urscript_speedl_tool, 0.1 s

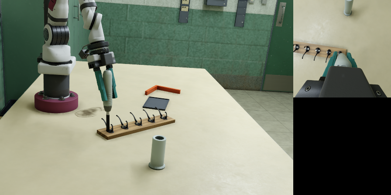R -94 349 1073, 28 94 -21, -72 6 -69, 30. Camera 1252, 2 31 95, 100 -8 0

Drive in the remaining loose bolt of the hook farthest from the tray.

speedl(in_tool([-0.003, 0.058, -0.001, 0.43, 0.03, 0.18]), a=5)
rq_move(255)
